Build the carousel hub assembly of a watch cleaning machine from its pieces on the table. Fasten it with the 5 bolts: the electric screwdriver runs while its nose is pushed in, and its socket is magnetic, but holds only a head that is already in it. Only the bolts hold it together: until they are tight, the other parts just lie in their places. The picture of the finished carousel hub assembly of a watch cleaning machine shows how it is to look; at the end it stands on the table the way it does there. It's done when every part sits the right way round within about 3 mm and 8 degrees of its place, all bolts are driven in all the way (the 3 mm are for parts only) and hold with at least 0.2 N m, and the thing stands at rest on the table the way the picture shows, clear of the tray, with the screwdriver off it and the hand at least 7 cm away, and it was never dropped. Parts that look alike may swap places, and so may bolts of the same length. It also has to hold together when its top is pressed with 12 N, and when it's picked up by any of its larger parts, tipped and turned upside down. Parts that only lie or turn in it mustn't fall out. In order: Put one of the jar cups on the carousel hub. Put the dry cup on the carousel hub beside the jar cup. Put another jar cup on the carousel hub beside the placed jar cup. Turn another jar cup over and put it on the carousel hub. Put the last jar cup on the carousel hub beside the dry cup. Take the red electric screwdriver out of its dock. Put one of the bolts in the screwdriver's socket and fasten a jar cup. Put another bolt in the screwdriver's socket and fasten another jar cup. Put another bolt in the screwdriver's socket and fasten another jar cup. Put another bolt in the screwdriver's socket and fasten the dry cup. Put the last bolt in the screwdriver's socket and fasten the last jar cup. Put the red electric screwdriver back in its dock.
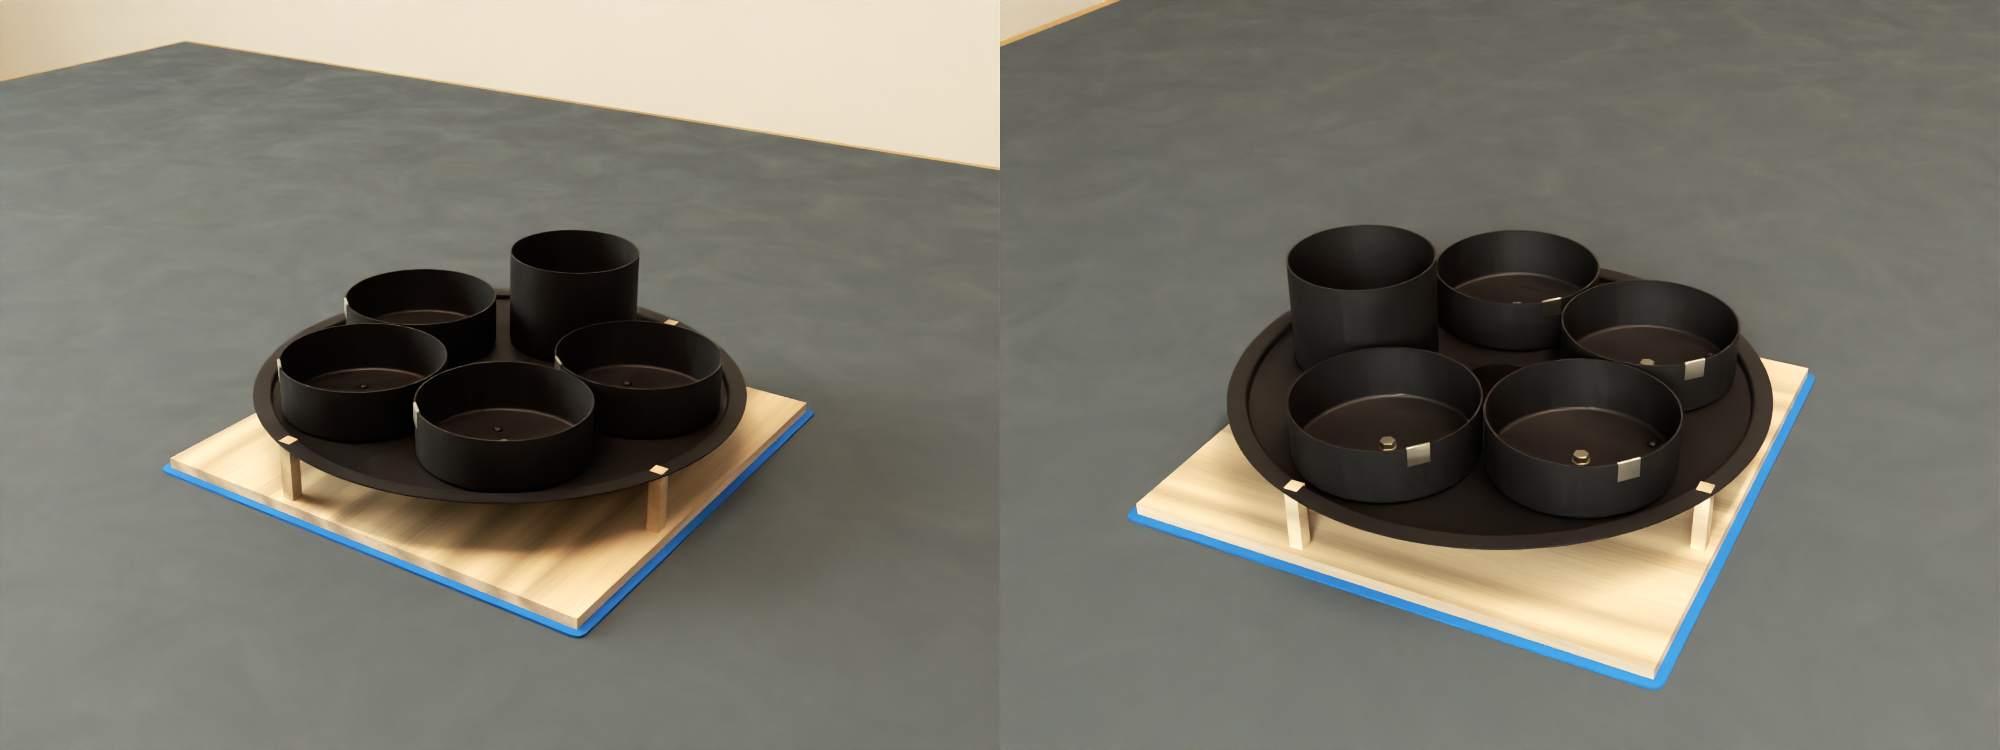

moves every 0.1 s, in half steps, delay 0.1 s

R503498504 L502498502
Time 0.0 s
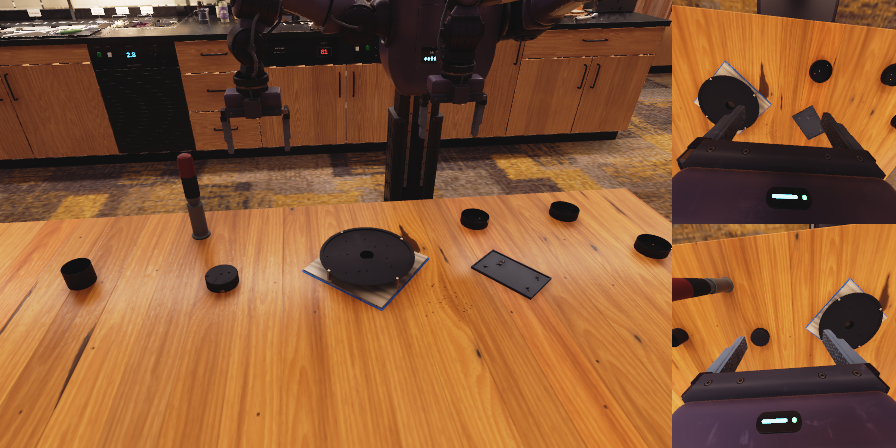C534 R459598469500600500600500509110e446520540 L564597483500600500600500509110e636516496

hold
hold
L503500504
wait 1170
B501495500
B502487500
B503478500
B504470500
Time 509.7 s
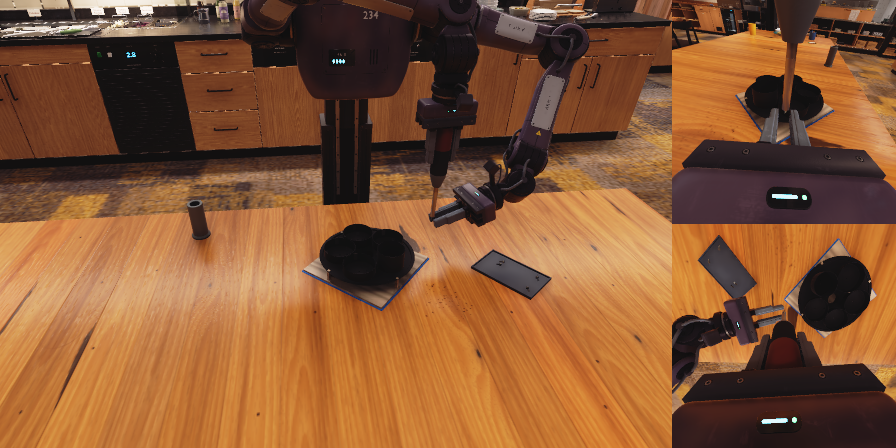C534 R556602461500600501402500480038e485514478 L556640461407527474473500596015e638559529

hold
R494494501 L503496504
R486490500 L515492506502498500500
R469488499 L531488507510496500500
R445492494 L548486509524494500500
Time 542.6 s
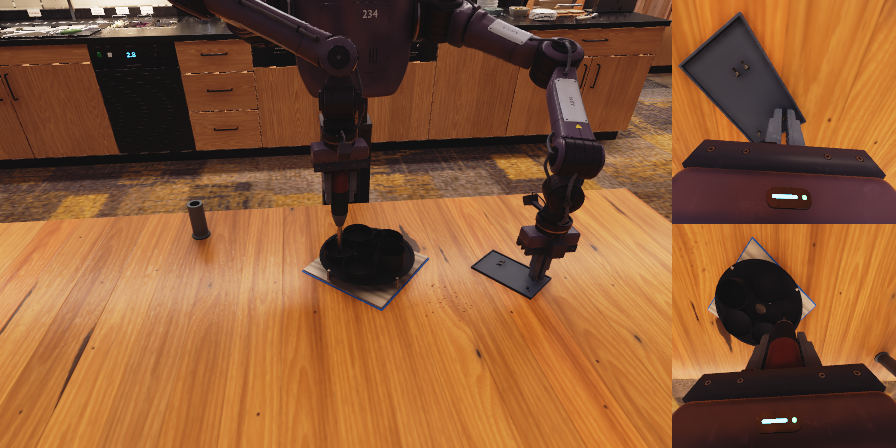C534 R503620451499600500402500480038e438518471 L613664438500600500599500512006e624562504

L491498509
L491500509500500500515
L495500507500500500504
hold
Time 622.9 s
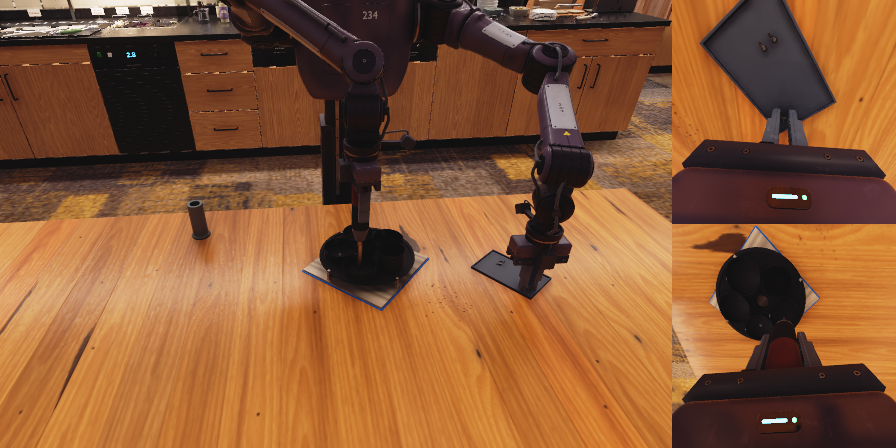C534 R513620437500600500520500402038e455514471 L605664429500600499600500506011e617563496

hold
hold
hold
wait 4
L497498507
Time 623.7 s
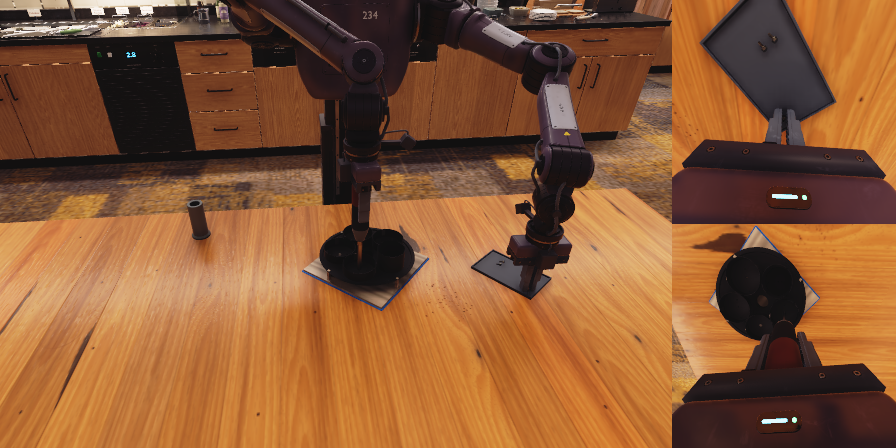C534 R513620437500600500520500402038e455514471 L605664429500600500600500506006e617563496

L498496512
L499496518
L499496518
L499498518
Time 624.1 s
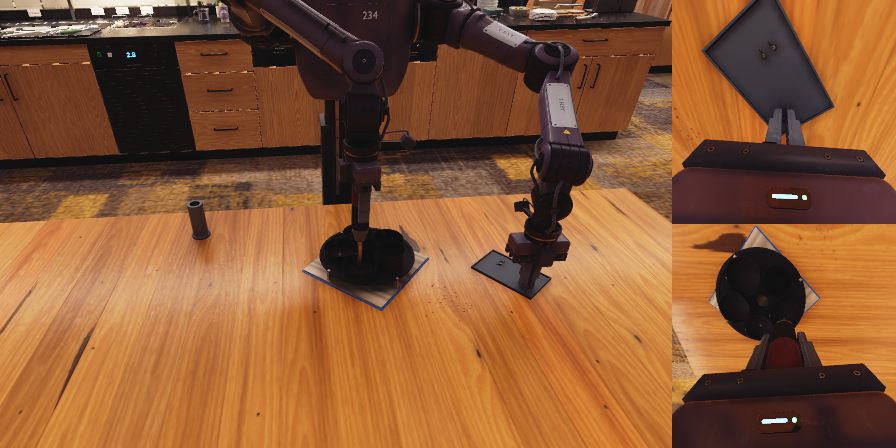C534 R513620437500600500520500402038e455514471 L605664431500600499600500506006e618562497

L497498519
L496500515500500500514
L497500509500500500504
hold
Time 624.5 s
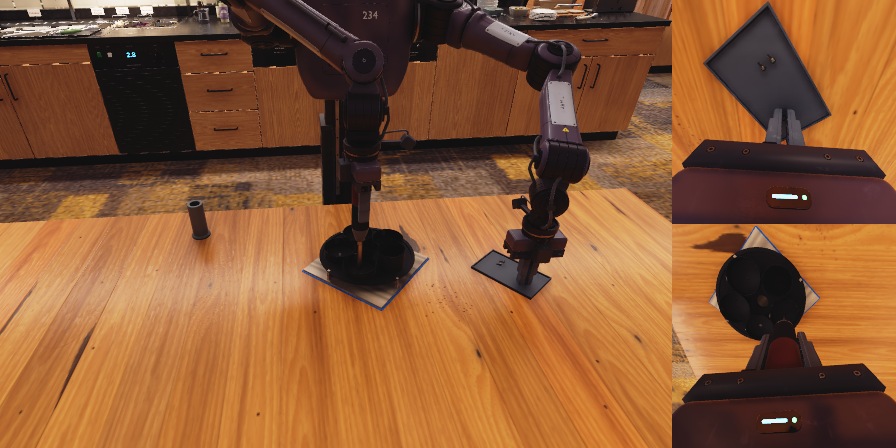C534 R513620437500600500520500402038e455514471 L605664434500600499600500506006e621562500

hold
hold
L498498502
L500496500
L499492496
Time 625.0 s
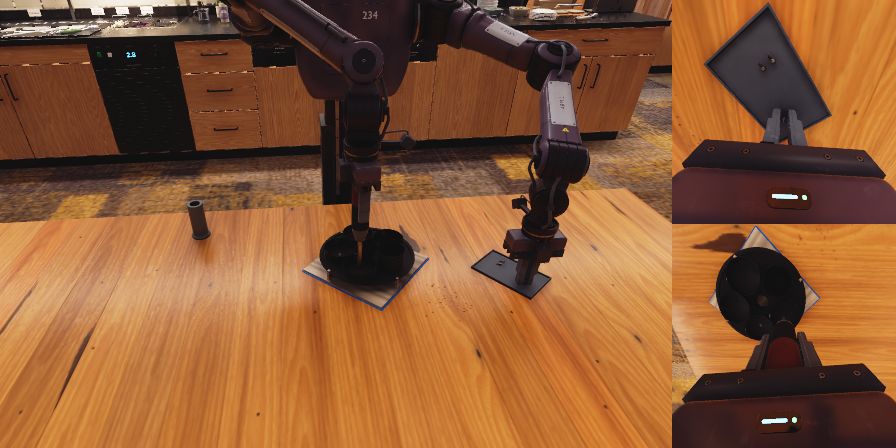C534 R513620437500600500520500402038e455514471 L605664434500600500600500506010e621562500

L499492492
L499494490
L500498490
L499500490
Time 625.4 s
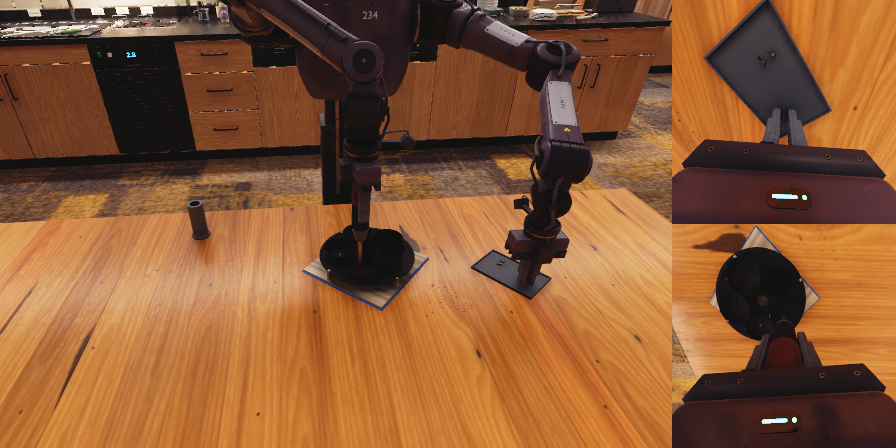C534 R513620437500600500520500402038e455514471 L605663432500600500600500506010e620562498

L499500494
hold
hold
L498498502
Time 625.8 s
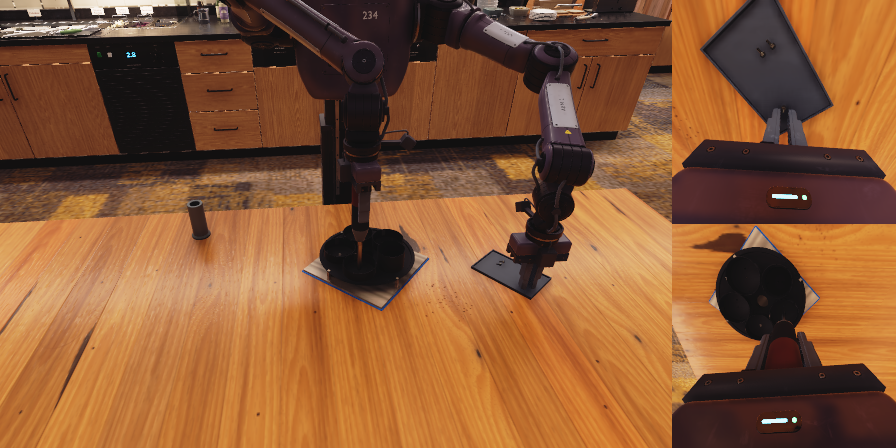C534 R513620437500600500520500402038e455514471 L606664430500600500600500506010e618563497

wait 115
L496496503
hold
L496498503
L496500503500498500490
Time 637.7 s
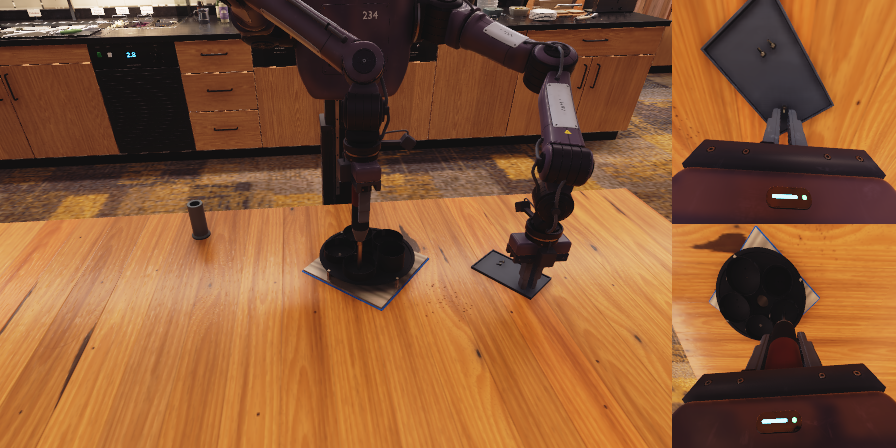C534 R513620437500600500520500402038e455514471 L605664430500600500600500506010e618563497

hold
hold
hold
hold
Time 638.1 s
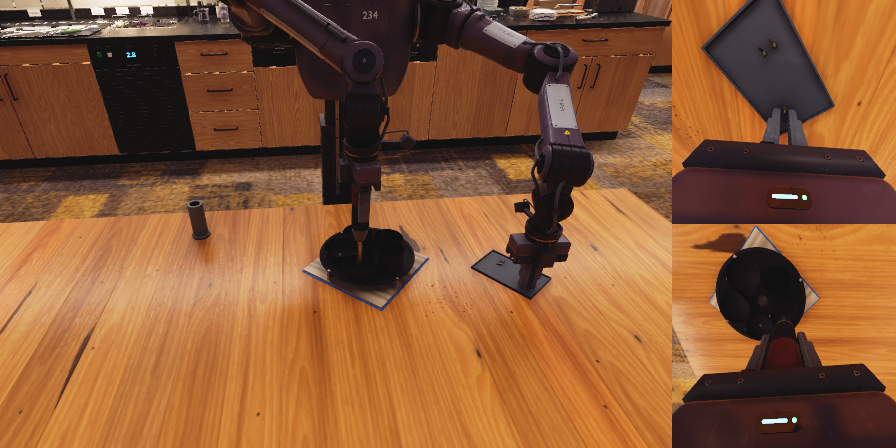C534 R513620437500600500520500402038e455514471 L605664430500600500600500507010e618563497

hold
hold
hold
hold
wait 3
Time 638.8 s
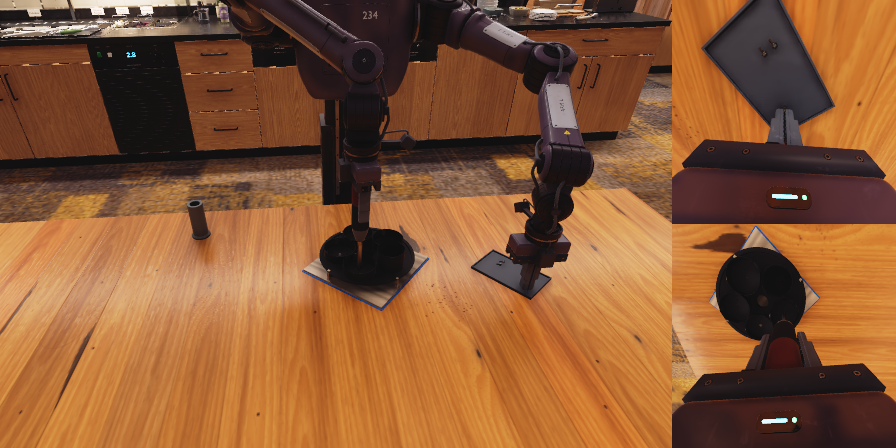C534 R513620437500600500520500402038e455514471 L605664430500600500600500507001e618563497

hold
hold
hold
hold
hold
hold
hold
hold
hold
hold
hold
hold
hold
hold
hold
hold
hold
hold
hold
hold
hold
hold
hold
hold
hold
hold
hold
hold
R498498502
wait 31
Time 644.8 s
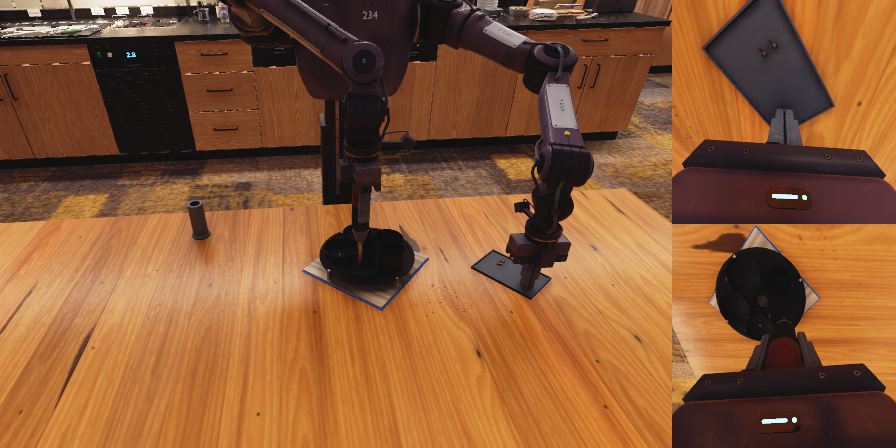C534 R513621437500600500520500402038e456514471 L605664430500600500600500507001e618563497

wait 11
R498496500
R498498500
R498500502
R498502502
R498502502
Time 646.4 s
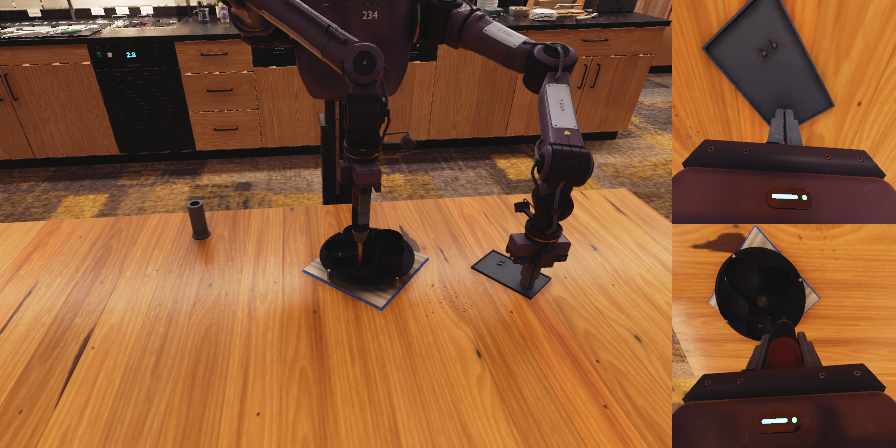C534 R513621436500600500520500402038e456514471 L605664430500600500600500507001e618563497

R498504502
R496506503 L498490502500502500500
R496506503 L498476502500504500500
R496506503 L493456505499514504500
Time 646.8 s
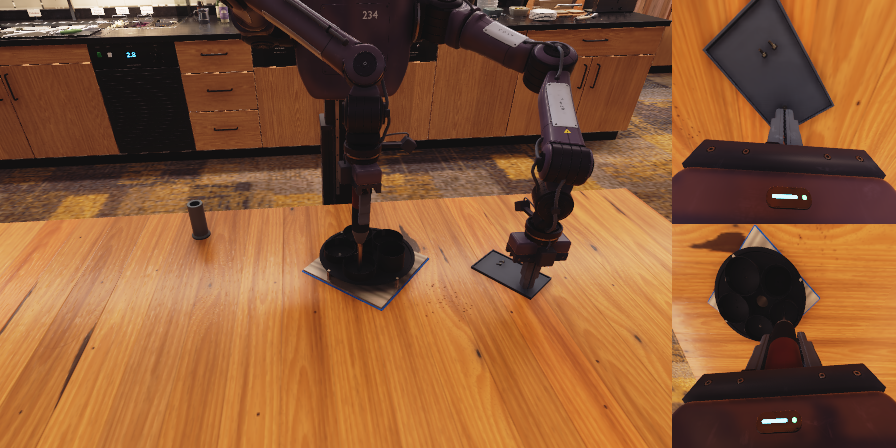C534 R513621436500600500520500402038e456514471 L605663430500600500600500506001e618563497

R498506502 L487438510497530509500
L480446515494548513500
L474468518490562516500
R496506503 L470486519488568516500
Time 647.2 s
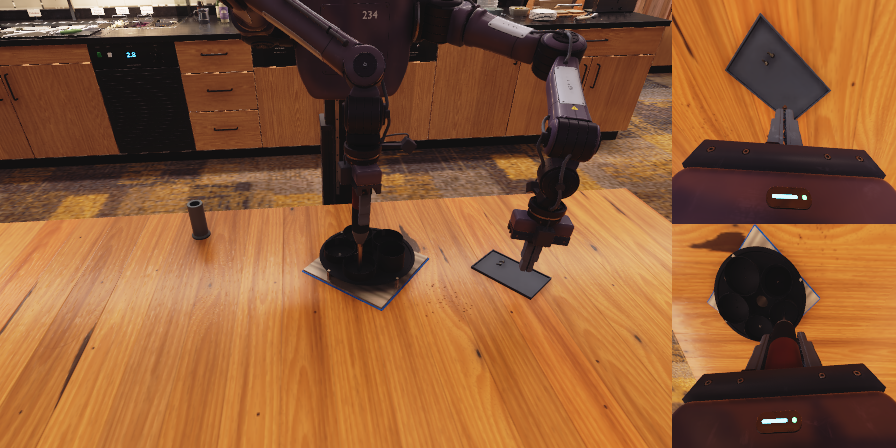C534 R513622436500600500520500402038e456515471 L602652433492600497597507478001e623558501

L468492517486568516500e517490520
L468496517482568517500
L470494519480568515500
R498506502 L470494519476568514500
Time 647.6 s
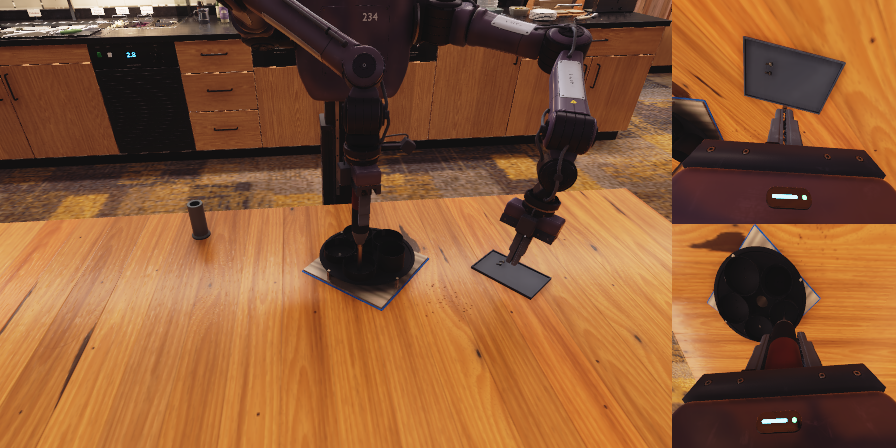C534 R513622436500600500520500402038e456515471 L596651436477597493571512431001e629556507

L470494519474568514500
L470492519472566512500e511492521
L470492519470564513500
L470494519467564511500
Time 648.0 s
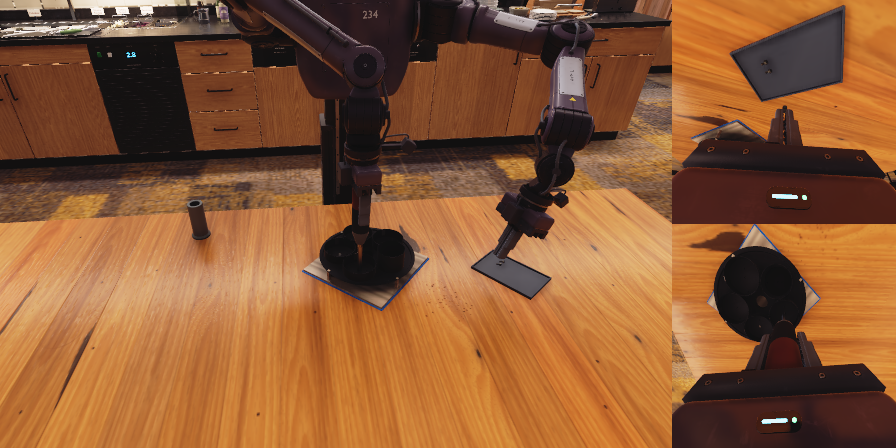C534 R513622436500600500520500402038e456515470 L589649440463592489527499404001e632554513

L471496521465564511500
R498506502 L470492519463562510500
L470492519461560510500
L470492519457558511500
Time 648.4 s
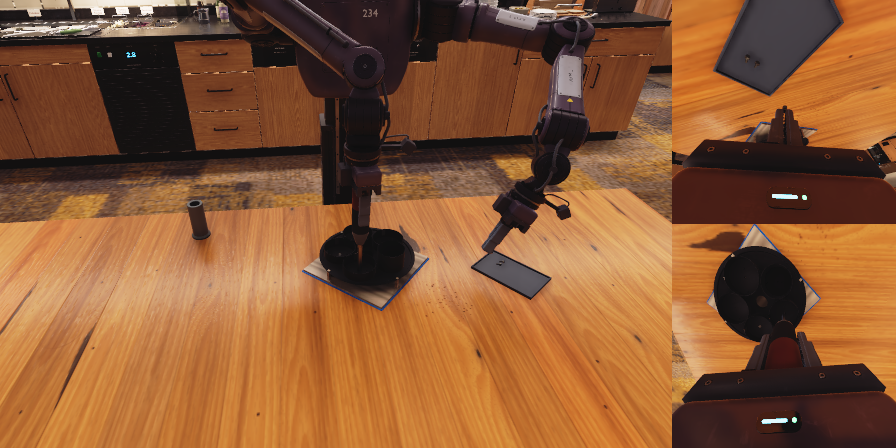C534 R513622436500600500520500402038e457515470 L583648444450585486480472406001e635554519

R496506503 L470492517455556509500
L470492517453554507500
L468492517451554507500
R498506502 L470490519450552506500
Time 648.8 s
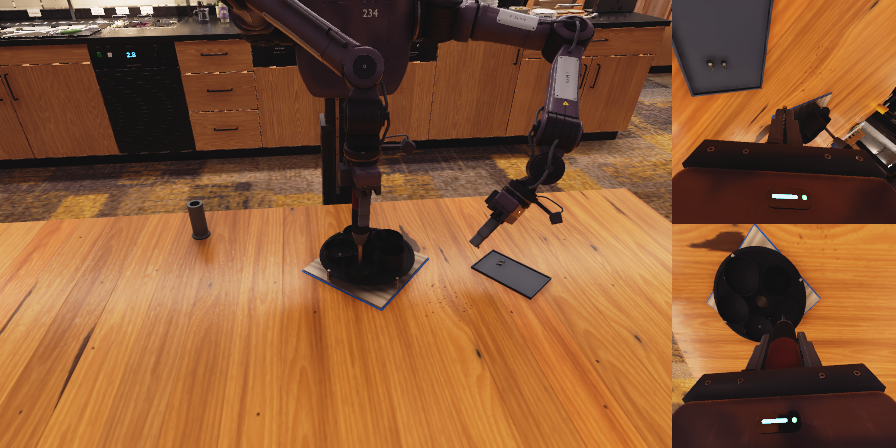C534 R513622436500600500520500402038e456515470 L577647447437576482448442438001e637554524

L472488516448550506500
L472490516446548506500
L472492518444546504500
L470490519442544505500e503500504
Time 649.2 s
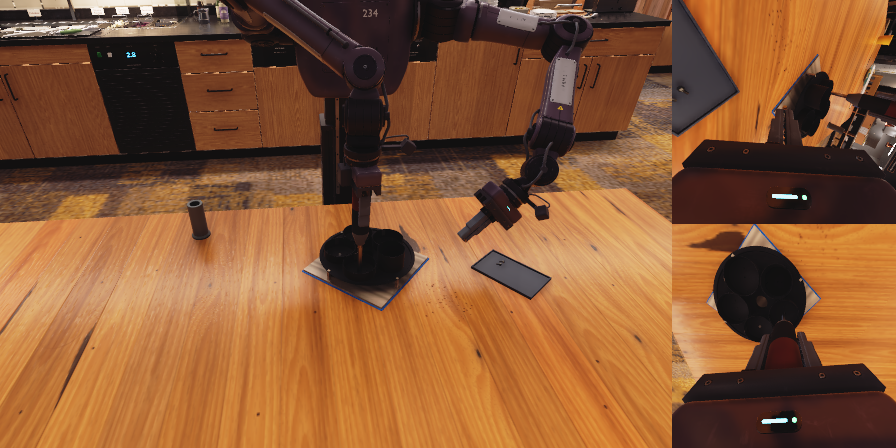C534 R513623436500600500520500402038e457515470 L571645451427565479436424488001e638554527

L470492519440542505500
L472492516438540503500
L472492518438538503500
L472490518436536504500
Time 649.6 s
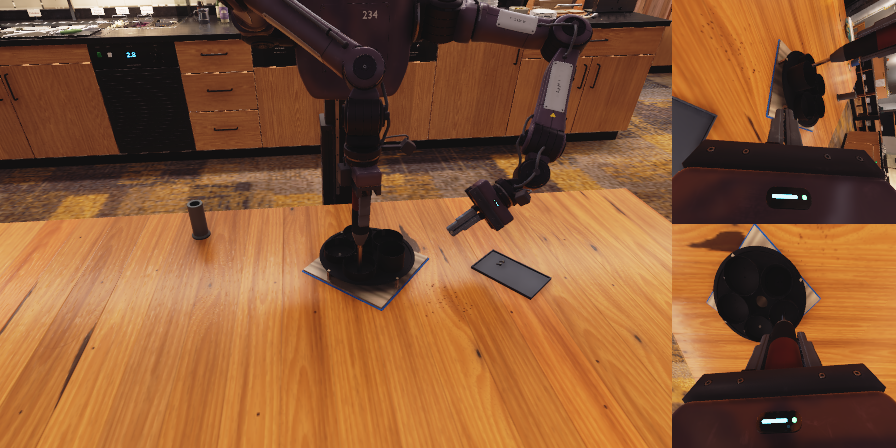C534 R513623436500600500520500402038e456515470 L565643455418552476443430543001e639555529

L473492520436532504500
L475490520434530502500
L473490520432528502500
L474490518436524502500
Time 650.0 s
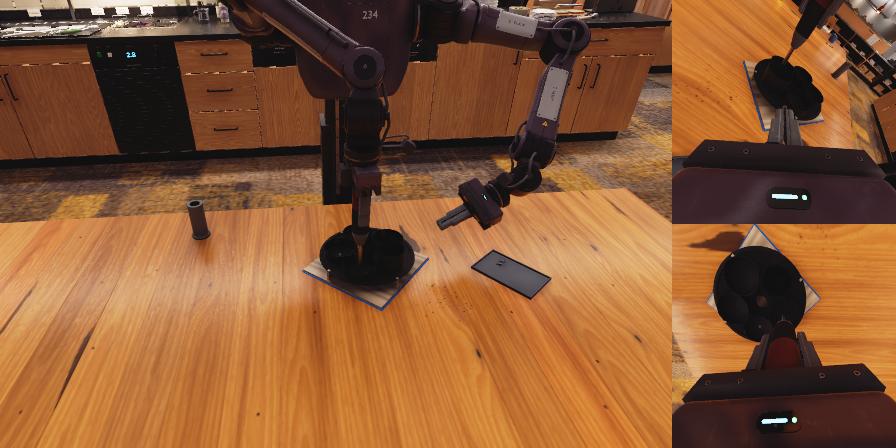C534 R513623436500600500520500402038e456515470 L559641459411538474460463584001e639557530

L478492515441520501500
L484494513458514500500e496508486
L491498507476506502500
L494498503488502502500
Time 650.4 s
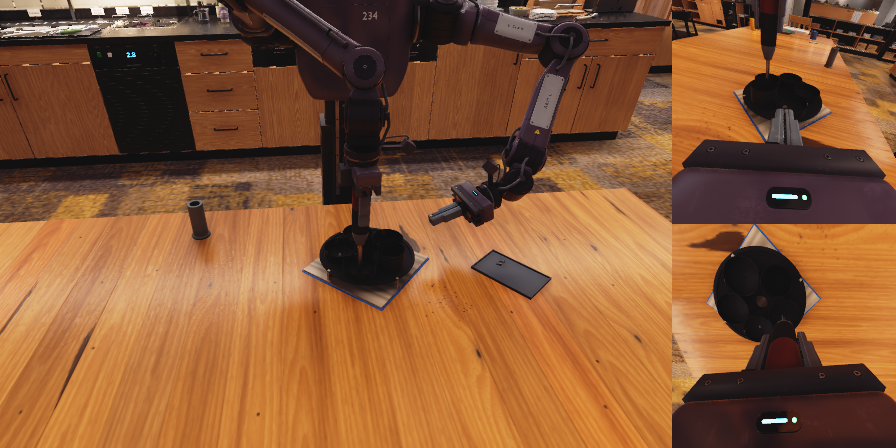C534 R513623436500600500520500402038e456515470 L555640462408527474472497596001e638559529

hold
hold
hold
hold
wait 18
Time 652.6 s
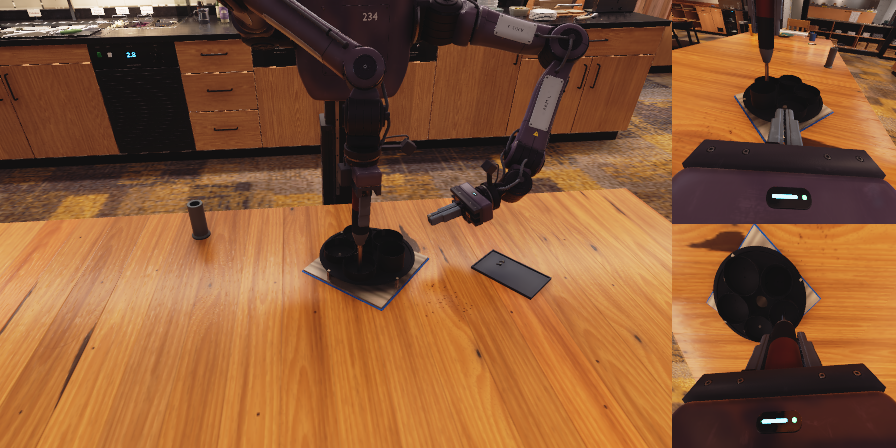C534 R513623436500600500520500402038e456516471 L555640462407526473472500596001e638559529

hold
hold
hold
hold
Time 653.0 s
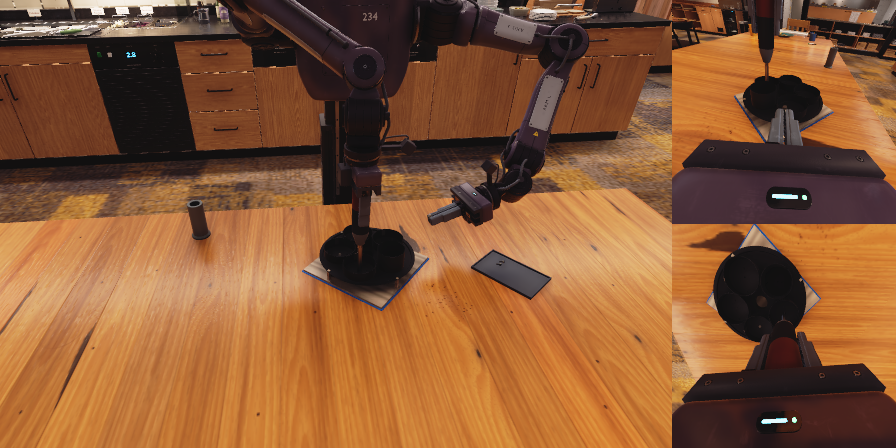C534 R513623436500600500520500402038e456516471 L555640462407526473472500596001e638559529

hold
hold
hold
hold
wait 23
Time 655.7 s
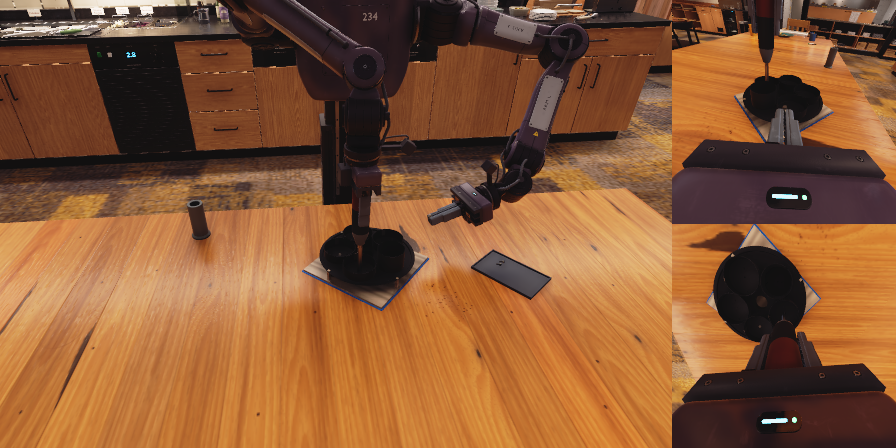C534 R513623436500600500520500402038e456516471 L555640462407526473472500596001e638559529

hold
hold
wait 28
R496502503
R496496503
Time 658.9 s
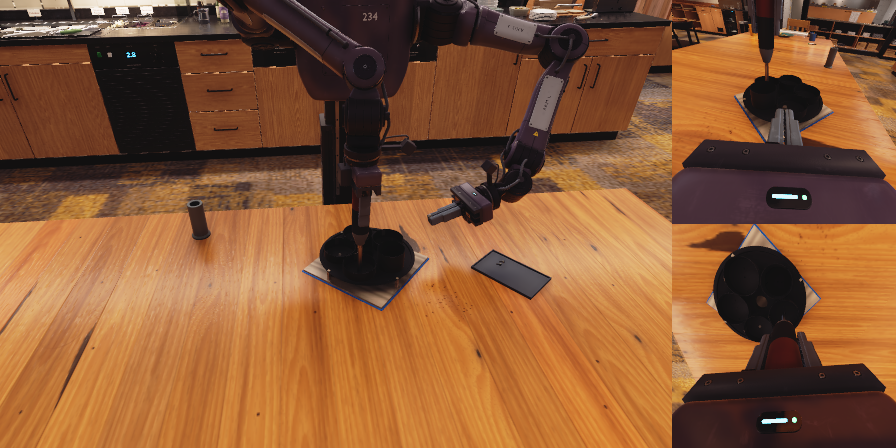C534 R513623436500600500520500402038e456516471 L555640462407526473472500596001e638559529

R496480503
R496462503
R496444503
R499438504
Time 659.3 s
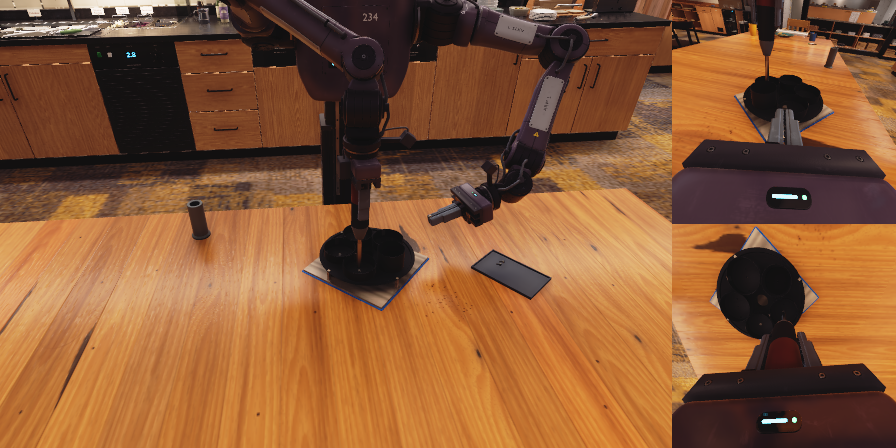C534 R513617436500600500520500402038e455513472 L555640462407526473472500596001e638559529

R505442509500508500500
R516452514500522500500
R536462523500542500500
R556470534500560500500
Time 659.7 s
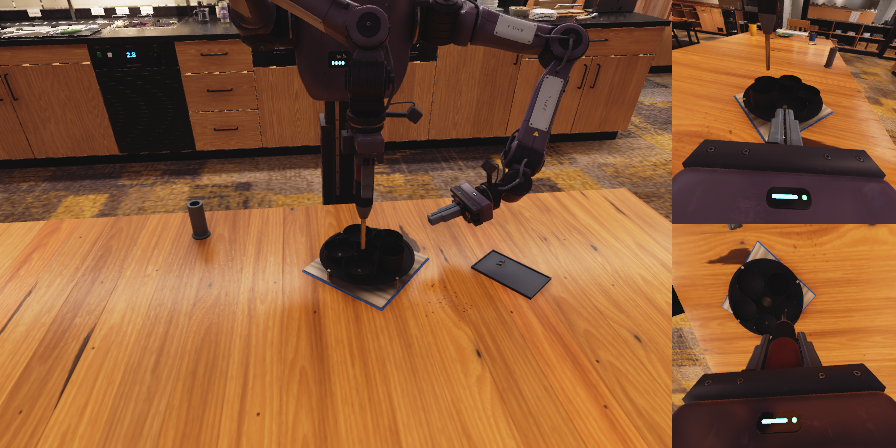C534 R516606438500600500508500400038e454508474 L555640462407526473472500596001e638559529

R567474542500572500500
R570472546498576500500e546508495
R570470548498578498500
R570470550500578498500e558494511
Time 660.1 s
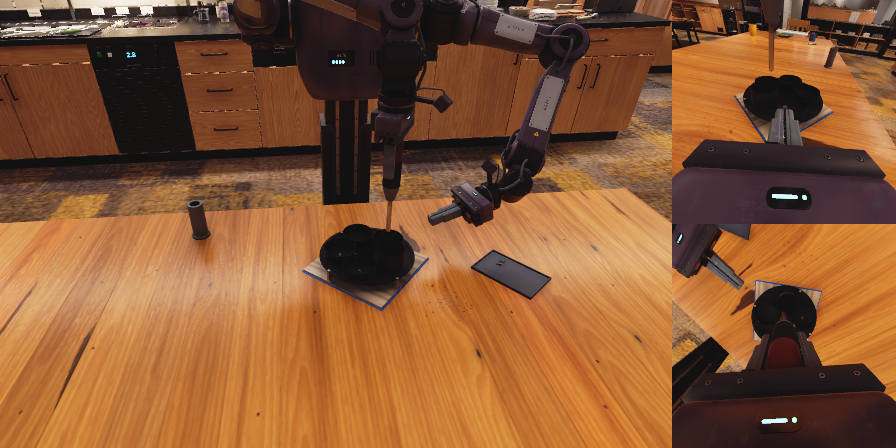C534 R531600447500600500455500411038e462509474 L555640462407526473472500596001e638559529

R570470550502580500500e566486522
R570468548500578500500e566488524
R565474545500572500500e561488527
R554478538500564500500
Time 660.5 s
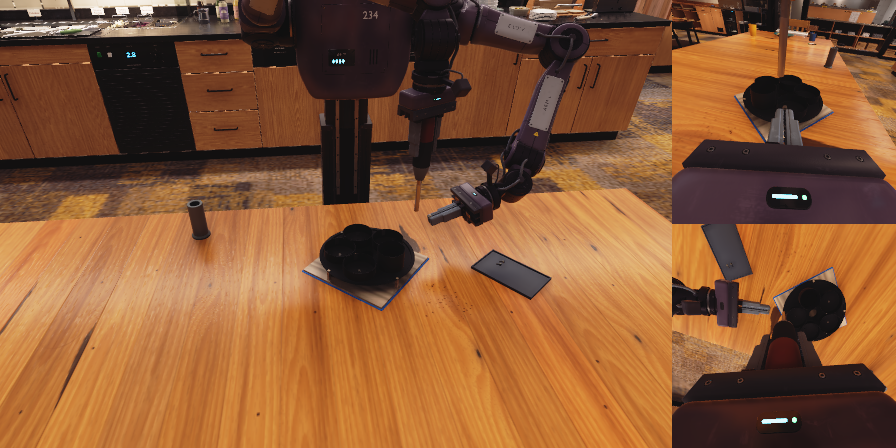C534 R548594458500600500412500452038e475507477 L555640462407526473472500596001e638559528

R536492525498546498500
R516508514500524498500e523512503
R503510506500510500500
R498502502
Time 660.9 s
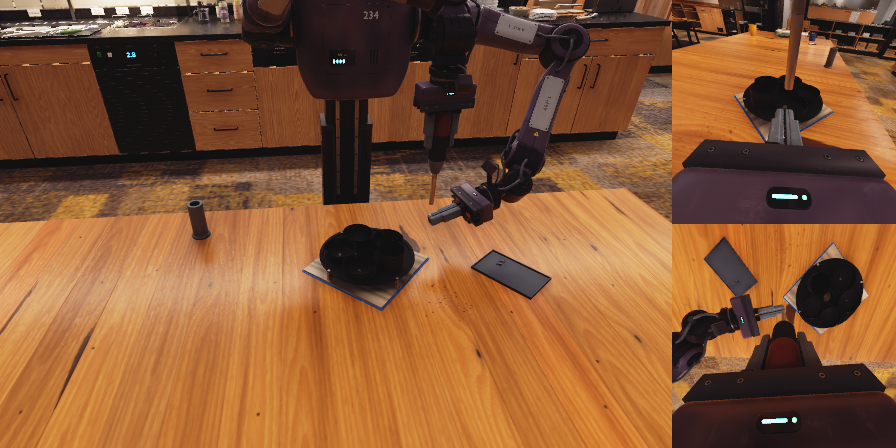C534 R555594462500600500402500479038e482508480 L555640462407526473472500596001e638559528

hold
hold
hold
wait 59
R496500503
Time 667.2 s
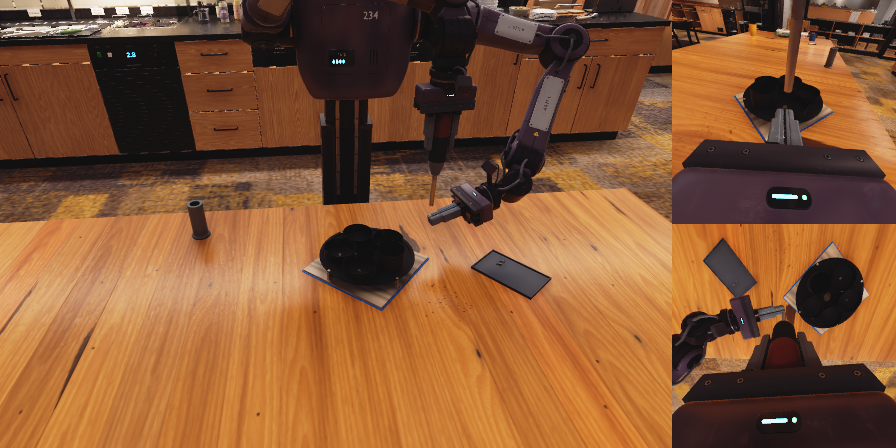C534 R555595462500600500402500480038e483508480 L555640462407526473472500596001e638559528

R496506503
R496514501
R496520501
R498518500
